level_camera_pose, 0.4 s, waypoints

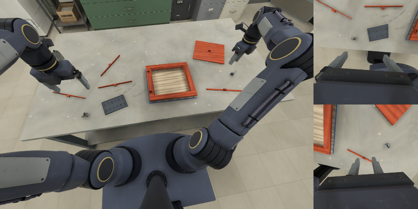R 444 494 536, 0 100 0, 86 0 50, 37. L -349 407 285, 0 100 0, 99 0 15, 110. Base. Camera 689, 0 89 46, 100 0 0
R611624384500600500586500550037 L413602321500600500599500515110 B500500500

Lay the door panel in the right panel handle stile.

R623634395499600500582500558026 L413602321499600500599501516110
